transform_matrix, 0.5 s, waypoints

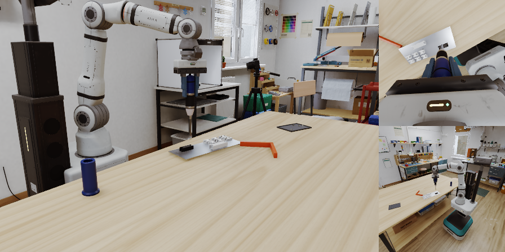R 212 -410 992, -1 -1 -100, -88 47 0, 33. Base. Camera -614 -1079 1147, 75 61 -25, 63 -78 0
matrix: -0.474 -0.881 -0.006 0.212 -0.881 0.474 -0.006 -0.410 0.008 0.003 -1.000 0.992; gripper: 0.033
base: 0.000 0.000 0.000

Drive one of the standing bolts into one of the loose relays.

matrix: -0.474 -0.881 -0.001 0.369 -0.881 0.474 -0.008 -0.420 0.008 -0.003 -1.000 0.972; gripper: 0.000
